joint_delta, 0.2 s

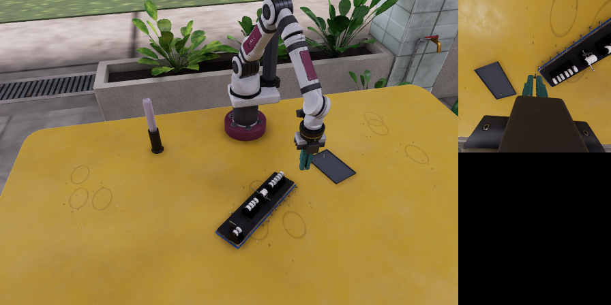R joints -16 30 105 -12 56 2, 363 112 113, -7 3 -100, -6 -100 -2, 6. Camera 1053 -237 860, -73 11 -68, 18 98 -2

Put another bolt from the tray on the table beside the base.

R552519466438529376499
